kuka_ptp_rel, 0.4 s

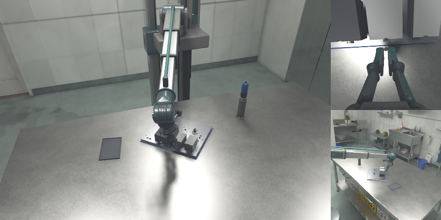R joints 19 81 234 234 7 -98 -156, 866 -248 62, -24 20 -95, 68 74 -2, 6. Torso joints 690. Base. Camera 1682 -464 831, -80 19 -57, 25 97 -4

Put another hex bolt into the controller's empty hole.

PTP_REL {A1 -0.21, A2 -0.68, A3 -1.2, A4 -1.2, A5 0.05, A6 0.69, A7 0.11}
GRIP(6.0)
